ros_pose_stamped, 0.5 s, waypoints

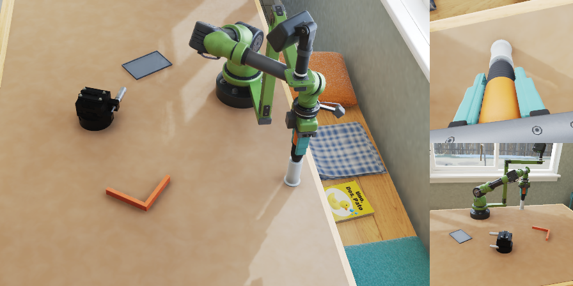R -83 410 148, 0 0 -100, 0 100 0, 36. Camera 364 1585 1354, -13 -70 -70, -99 14 4
pose: {position: {x: -0.0832, y: 0.4100, z: 0.1481}, orientation: {x: 0.000, y: -1.000, z: -0.001, w: 0.001}}
gripper: {position: 0.0357}

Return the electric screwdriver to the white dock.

pose: {position: {x: -0.0825, y: 0.4093, z: 0.1481}, orientation: {x: 0.000, y: -1.000, z: -0.001, w: 0.001}}
gripper: {position: 0.0597}
